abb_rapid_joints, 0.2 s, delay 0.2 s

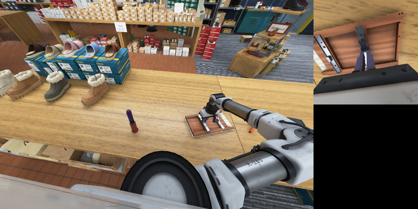R joints 72 100 -118 96 -82 62 -3, 691 -263 53, -1 -1 -100, -37 93 -1, 7. Torso joints 678. Base. Head 9 50. Camera 246 12 705, 64 10 -77, 16 -99 0
MoveAbsJ [72.3,99.8,-117.8,95.6,-82.4,62.0,-2.6], vmax, fine, tool0;
g_MoveTo 6.8;
Set_torso [678.1];
Set_base [0.0,0.0,0.0];
Set_head [9.0,49.9];

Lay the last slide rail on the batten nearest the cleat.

MoveAbsJ [72.2,99.5,-118.1,95.4,-82.6,61.8,-2.5], vmax, fine, tool0;
g_MoveTo 0.3;
Set_base [0.0,-0.1,0.0];
